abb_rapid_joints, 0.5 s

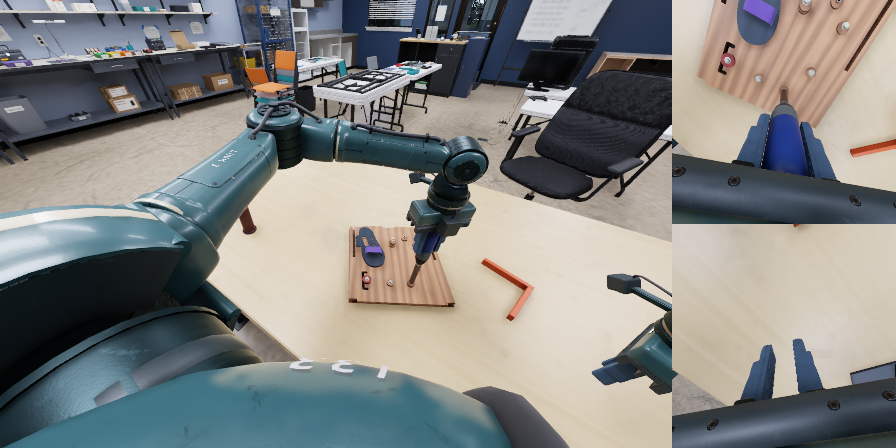R joints 86 57 -96 107 -95 82 -10, 440 -260 130, 0 0 -100, 87 -49 0, 21. L joints 93 24 -96 89 92 -85 110, 486 73 178, 1 0 -100, 71 -70 0, 32. Torso joints 383. Base. Head 35 43. Camera 97 47 556, 60 42 -68, 57 -82 0
T_ROB_R: MoveAbsJ [85.9,56.5,-95.8,106.7,-94.6,82.0,-9.6], vmax, fine, tool0;
T_ROB_R: g_MoveTo 21.4;
T_ROB_L: MoveAbsJ [92.7,23.9,-95.9,89.4,92.3,-85.3,110.4], vmax, fine, tool0;
T_ROB_L: g_MoveTo 31.9;
Set_torso [382.9];
Set_base [0.0,0.0,0.0];
Set_head [35.1,42.9];

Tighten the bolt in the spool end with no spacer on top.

T_ROB_R: MoveAbsJ [85.9,56.4,-95.8,106.5,-94.6,82.1,-9.7], vmax, fine, tool0;
T_ROB_L: MoveAbsJ [92.0,23.9,-96.1,88.8,92.1,-85.0,109.9], vmax, fine, tool0;
T_ROB_L: g_MoveTo 0.2;
Set_base [0.0,-0.1,0.0];
Set_head [34.9,43.0];
